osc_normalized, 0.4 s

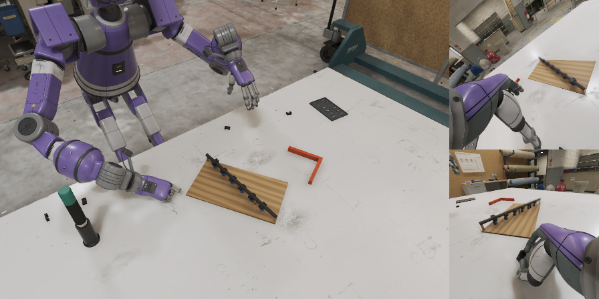R 562 -87 762, -30 51 -80, 87 50 0, 8, tips 18 31 106, 18 63 107, 6 45 63, -10 43 56. L 500 262 949, 0 0 -100, -100 0 0, 96, tips 15 12 123, 21 -106 124, 4 -106 125, -13 -107 122. Base. Camera 1214 -354 1596, -57 44 -69, 61 80 1

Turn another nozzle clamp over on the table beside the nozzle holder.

[0.004, 0.001, -0.012, 0.128, 0.044, -0.003, 1.00, 0.000, 0.000, 0.000, 0.000, 0.000, 0.000, 0.000, 0.000, 0.000, 0.000, 0.000, 0.000, 0.000, 0.000, 0.000, 0.000, 0.000, 0.000, -1.00, 0.000, 0.000, 0.000, 0.000, 0.000, 0.000, 0.000, 0.000, 0.000, 0.000, 0.000, 0.000, 0.000, 0.000, 0.000]
